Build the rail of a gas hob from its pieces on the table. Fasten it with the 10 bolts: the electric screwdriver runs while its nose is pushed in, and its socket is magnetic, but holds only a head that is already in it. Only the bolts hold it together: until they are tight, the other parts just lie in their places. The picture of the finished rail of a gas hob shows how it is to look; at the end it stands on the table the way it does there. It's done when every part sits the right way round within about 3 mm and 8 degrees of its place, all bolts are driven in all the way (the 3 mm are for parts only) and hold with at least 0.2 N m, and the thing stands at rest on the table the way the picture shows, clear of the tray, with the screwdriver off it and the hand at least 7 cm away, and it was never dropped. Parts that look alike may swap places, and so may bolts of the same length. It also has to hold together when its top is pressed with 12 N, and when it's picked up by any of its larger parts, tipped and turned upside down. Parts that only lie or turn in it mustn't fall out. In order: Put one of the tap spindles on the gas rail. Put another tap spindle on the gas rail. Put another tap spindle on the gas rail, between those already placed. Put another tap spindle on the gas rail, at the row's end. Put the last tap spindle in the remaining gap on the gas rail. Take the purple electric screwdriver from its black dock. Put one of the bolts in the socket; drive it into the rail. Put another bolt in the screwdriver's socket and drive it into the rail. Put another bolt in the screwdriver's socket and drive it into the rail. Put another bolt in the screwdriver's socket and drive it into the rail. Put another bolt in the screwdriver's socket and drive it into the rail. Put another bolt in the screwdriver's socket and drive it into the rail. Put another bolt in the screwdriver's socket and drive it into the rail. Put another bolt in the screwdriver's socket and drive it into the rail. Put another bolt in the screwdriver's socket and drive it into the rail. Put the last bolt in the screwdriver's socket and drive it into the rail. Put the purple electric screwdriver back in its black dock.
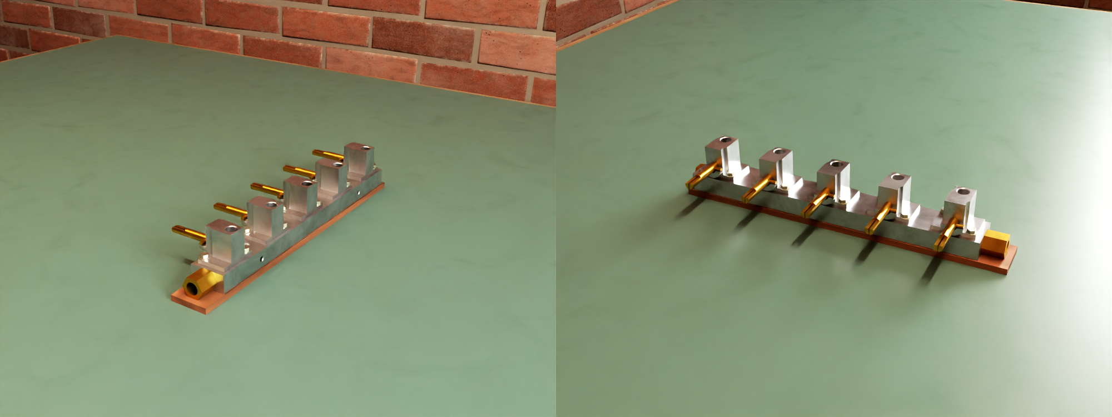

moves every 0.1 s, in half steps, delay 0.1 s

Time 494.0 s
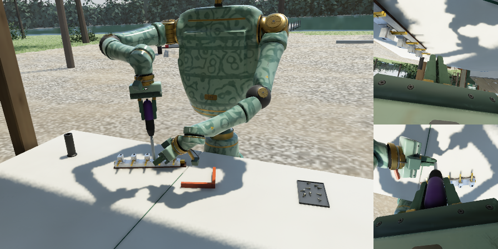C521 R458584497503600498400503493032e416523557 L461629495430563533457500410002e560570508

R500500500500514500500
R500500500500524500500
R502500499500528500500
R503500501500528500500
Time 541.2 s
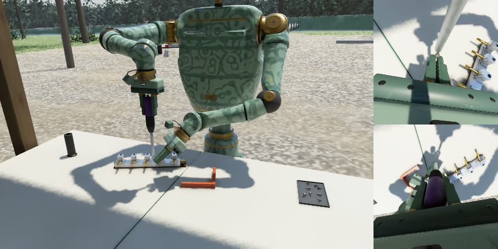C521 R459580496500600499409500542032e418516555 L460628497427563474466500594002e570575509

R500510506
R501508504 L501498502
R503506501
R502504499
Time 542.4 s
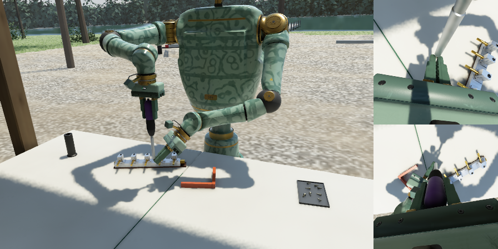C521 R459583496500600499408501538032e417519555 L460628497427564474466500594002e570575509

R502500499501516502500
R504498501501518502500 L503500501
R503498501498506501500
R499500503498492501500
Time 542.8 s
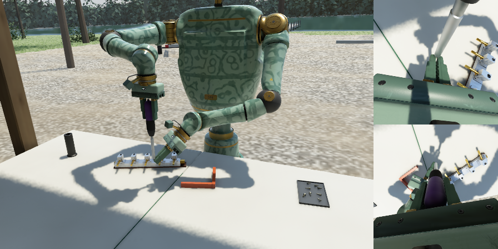C521 R459584496500600499411500546032e418518555 L460628497427563474466500594002e570575509

R499498503500490500500
hold
hold
hold
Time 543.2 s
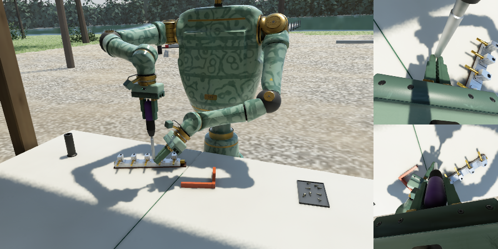C521 R459584497500600499409501542032e417519555 L460628497427563474466500594002e570575509

hold
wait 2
R500498500
hold
hold
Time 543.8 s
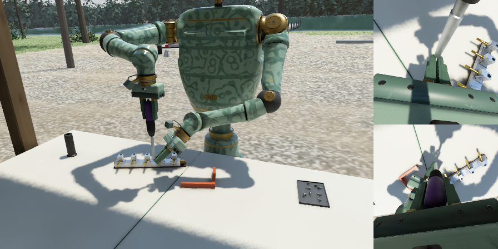C521 R459584496500600499409501542032e418519555 L460628497427563474466500594002e571575509

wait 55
L500500500500500500514
L500500500500500500508
L503498501
R501490502 L510490505
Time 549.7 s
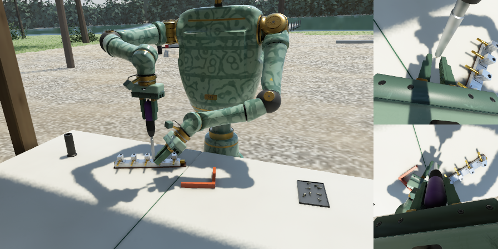C521 R459584496500600499409500542032e418519555 L460628497427564474466500594010e570575509

R501484502 L521484508
R503480501 L552484506504500492500e544488475
R501478502 L584488500507500483504
R489478512 L603494493509500476500
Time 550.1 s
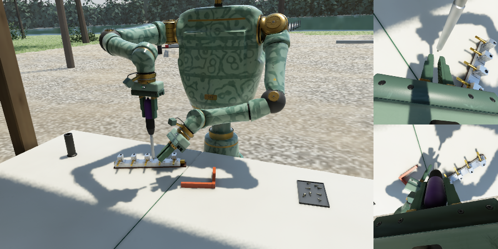C521 R459582497500600499409500542032e417517555 L466625498429565475466499594010e576574507

R473480526 L610502489510500473500
R452486545 L609504487512500473500
R437494559 L610506489512500473500
R431500565 L611508486510500472500e562456471
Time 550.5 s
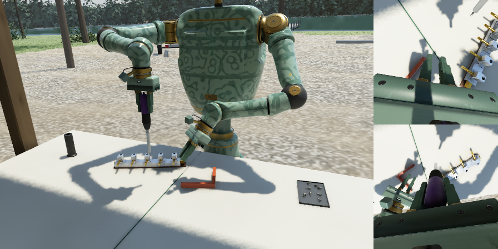C521 R453578502500600498409500542032e412515561 L489625495442579480466499594014e592568500

R432504567 L611510484510500472500
R433508564501502502500 L612510482512500473500
R433514564 L613512484512500473500
R435522564 L615510485510500472500
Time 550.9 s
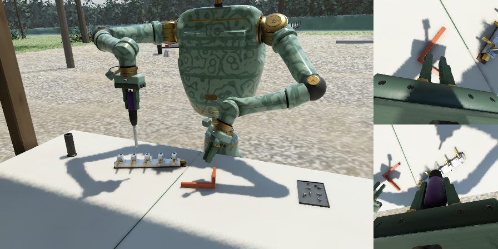C521 R438579516499600498410500543032e403516579 L513627492458590486465498594014e606559495

R437530559 L615508485510500472500
R446544547 L616508483511500471500
R459556535 L615510483512500473500
R475554519 L614512481510500473500
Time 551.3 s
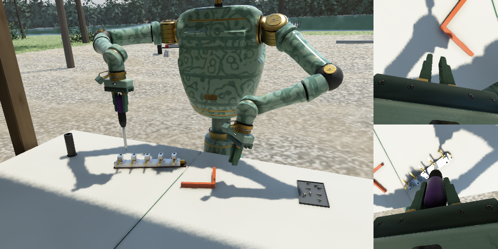C521 R425587528499600498410500543032e399519595 L537629489478597494465498594014e618550495

R488544508 L616512483510500472500
R496532501 L615512485510498472500
R498522501 L613512484510498472500
R498512501 L612512482510500473500e525474504
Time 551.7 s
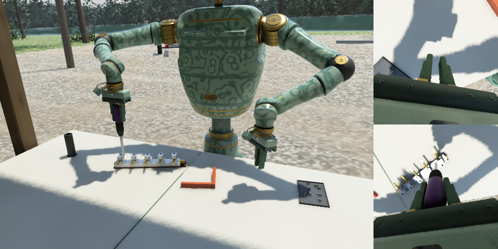C521 R421597530499600499410500543032e399523597 L561632485497600501464498593014e627544497

R498506501 L612514482512500473500
L615516483510500472500
L613518484510500472500
L611522486510498472500
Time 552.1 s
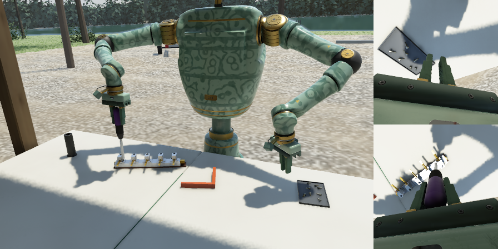C521 R421600530499600498410500543032e399525597 L582634482514599508464498593014e632539499

L609524485510498473500
L592526486507500477500
L575530490506500479500
L547530495503500484500
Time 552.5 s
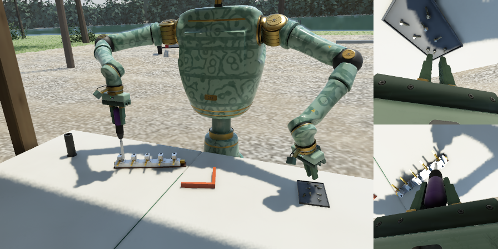C521 R421600530499600498410500543032e399525597 L606639478533593515463498593014e634540500

L522528497501500491500
L508520499
L502510499
L500504500500502500500
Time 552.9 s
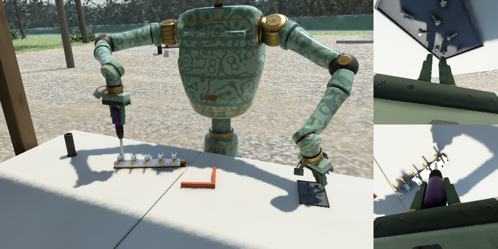C521 R421600530499600498410500543032e399525597 L615646477542589517463499593014e631544499

hold
L500498500500500500500
L500498500
hold
hold
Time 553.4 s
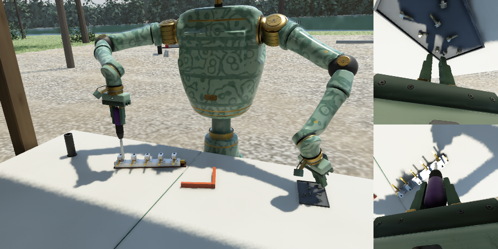C521 R421600530499600498410500543032e399525597 L615647477542589517463499593014e630544499

hold
hold
hold
hold
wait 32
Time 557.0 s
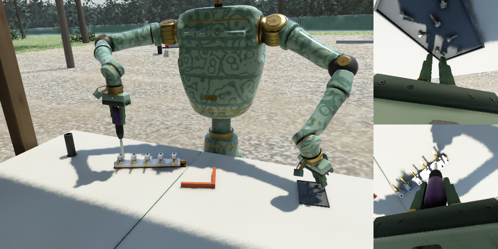C521 R421600530499600498410500543032e399525597 L615647477542589517463499593014e630544499

hold
hold
hold
hold
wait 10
